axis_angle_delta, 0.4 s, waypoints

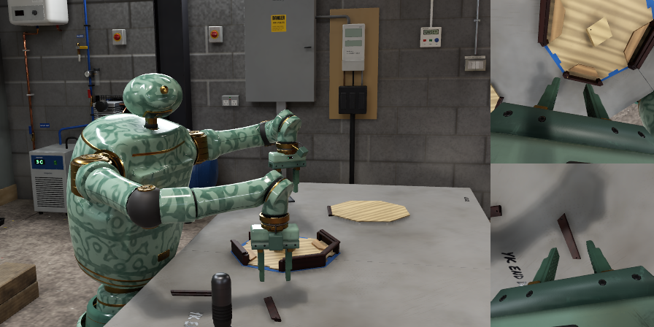R 618 -180 845, -1 0 -100, 87 49 0, 51. L 440 298 932, 0 -1 -100, -71 -71 0, 44. Base. Camera 1180 -1370 1373, -46 87 -19, 88 47 -2

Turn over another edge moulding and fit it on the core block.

right position: -0.4 -0.6 -2.5; rotation: 0.01 0.00 1.00 5.8
left position: 0.0 0.0 0.0
base: 0.0 0.0 0.0
